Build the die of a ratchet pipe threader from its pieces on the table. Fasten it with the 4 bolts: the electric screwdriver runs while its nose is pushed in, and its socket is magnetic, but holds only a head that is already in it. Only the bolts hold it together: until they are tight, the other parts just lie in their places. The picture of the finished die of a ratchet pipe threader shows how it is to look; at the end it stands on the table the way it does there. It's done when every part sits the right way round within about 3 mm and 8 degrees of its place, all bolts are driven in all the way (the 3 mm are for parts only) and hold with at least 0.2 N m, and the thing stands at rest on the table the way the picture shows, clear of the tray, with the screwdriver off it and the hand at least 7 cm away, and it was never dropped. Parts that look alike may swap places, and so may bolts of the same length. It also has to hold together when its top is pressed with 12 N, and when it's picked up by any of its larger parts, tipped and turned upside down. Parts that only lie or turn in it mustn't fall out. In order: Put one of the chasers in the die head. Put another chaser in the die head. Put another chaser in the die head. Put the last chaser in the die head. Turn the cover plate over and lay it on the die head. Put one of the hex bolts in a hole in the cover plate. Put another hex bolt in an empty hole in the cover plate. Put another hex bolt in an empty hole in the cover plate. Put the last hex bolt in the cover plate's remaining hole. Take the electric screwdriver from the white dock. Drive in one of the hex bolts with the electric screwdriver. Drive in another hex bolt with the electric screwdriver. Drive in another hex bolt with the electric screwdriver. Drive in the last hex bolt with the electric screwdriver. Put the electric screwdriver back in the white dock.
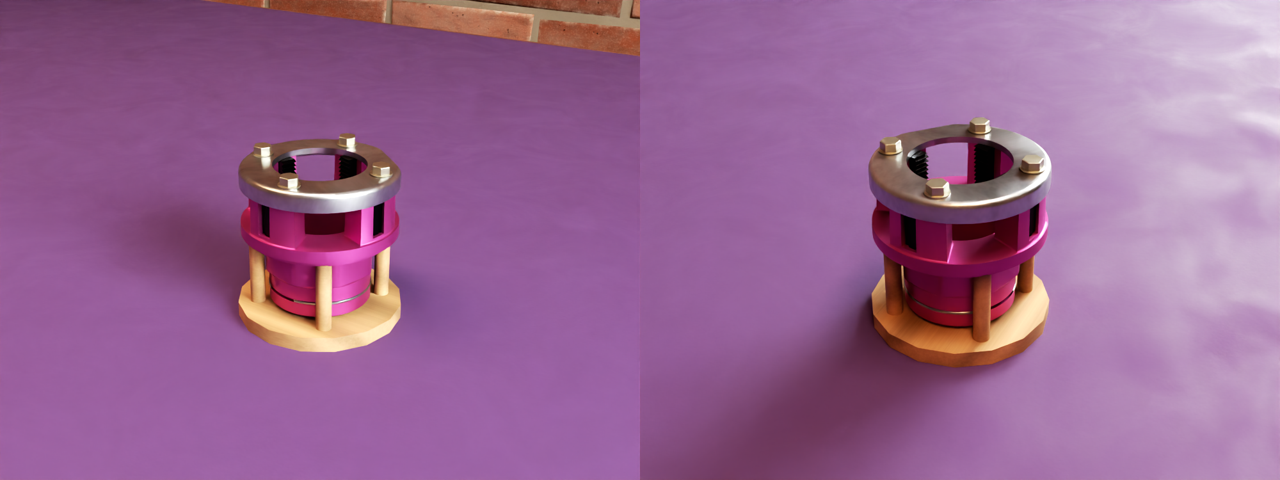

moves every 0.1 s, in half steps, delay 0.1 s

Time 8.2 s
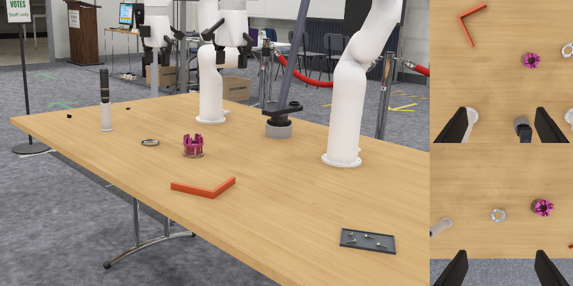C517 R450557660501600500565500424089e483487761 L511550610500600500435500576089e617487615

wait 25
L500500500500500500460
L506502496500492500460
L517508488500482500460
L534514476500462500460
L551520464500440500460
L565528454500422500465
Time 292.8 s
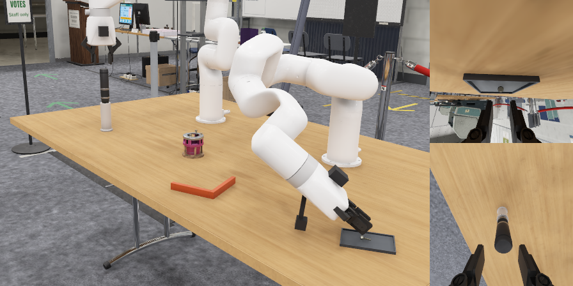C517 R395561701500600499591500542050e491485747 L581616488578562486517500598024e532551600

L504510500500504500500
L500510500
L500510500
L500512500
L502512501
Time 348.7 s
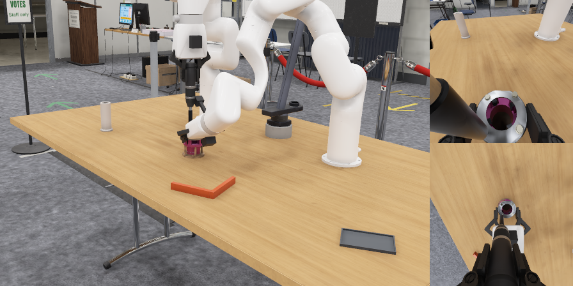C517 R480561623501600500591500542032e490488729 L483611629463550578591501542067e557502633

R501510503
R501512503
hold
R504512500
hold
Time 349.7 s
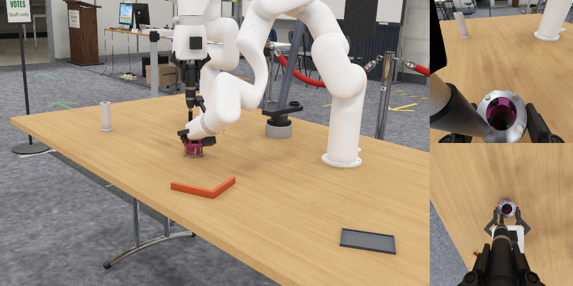C517 R480562623501600499591499542032e490488729 L483611629463551578591501542067e557502633

hold
hold
R499512502
hold
R498512504
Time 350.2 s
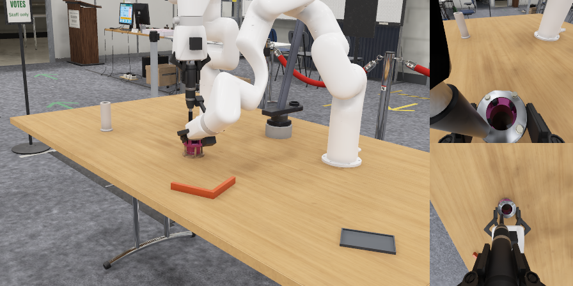C517 R480562623501600500591499542032e490488729 L483611629463551578591501542067e557502633

R498512504
hold
hold
R498512504
hold
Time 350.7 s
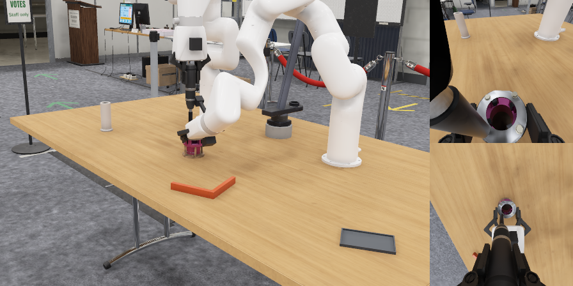C517 R480562623501600499591499542032e490488729 L483611629463551578591501542067e557502633

R499512502
R499514502
hold
R498512504
hold
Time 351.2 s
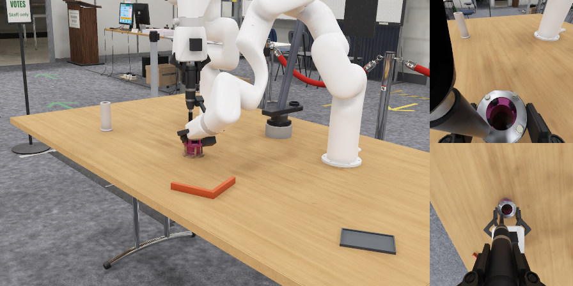C517 R480563623501600500591499542032e490488728 L483611629463551578591501542067e557502633

R498512504
hold
hold
R498512504
hold
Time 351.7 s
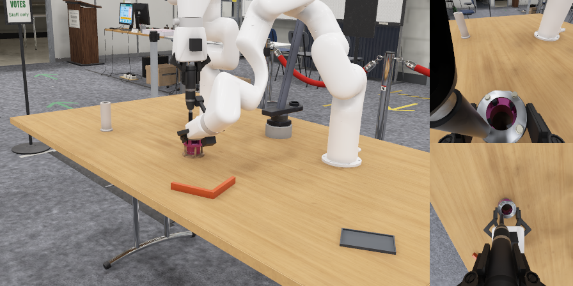C517 R480563623501600500591499542032e490488729 L483611629463551578591501542067e557502633

R498514504
hold
hold
hold
hold
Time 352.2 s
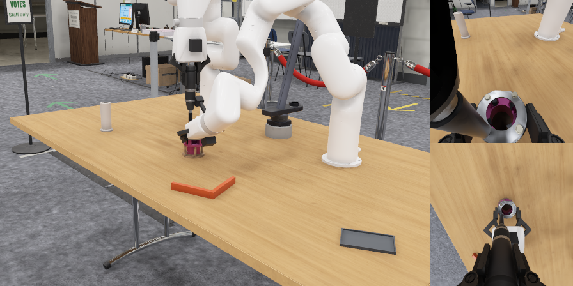C517 R480563623501600499591499542032e490488729 L483611629463551578591501542067e557502633

hold
hold
hold
hold
hold
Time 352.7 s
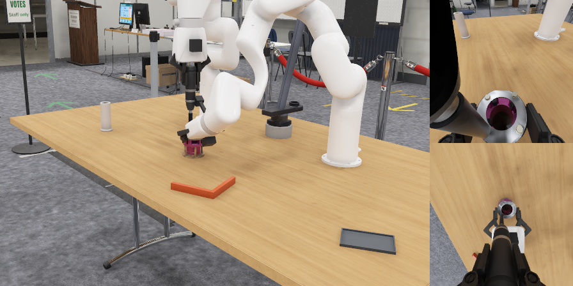C517 R480563623501600499591499542032e490488729 L483611629463551578591501542067e557502633

R499512502
hold
R498512504
R498512504
hold
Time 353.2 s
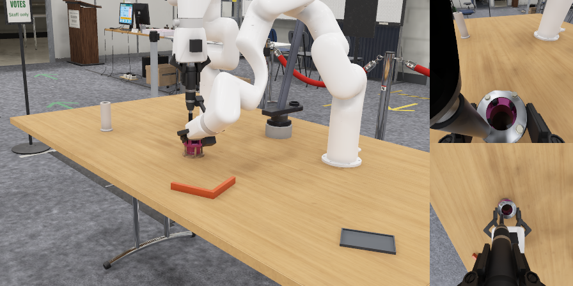C517 R480564623501600500591499542032e490488728 L483611629463551578591501542067e557502633

hold
hold
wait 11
R498506504
R498498504
R498486504
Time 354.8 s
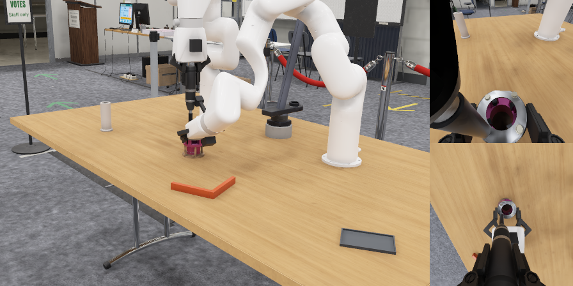C517 R480563623501600499591499542032e490488729 L483611629463551578591501542067e557502633

R499474506
R504466520
R509474537500500500500
R512494553498500499500
R513498555
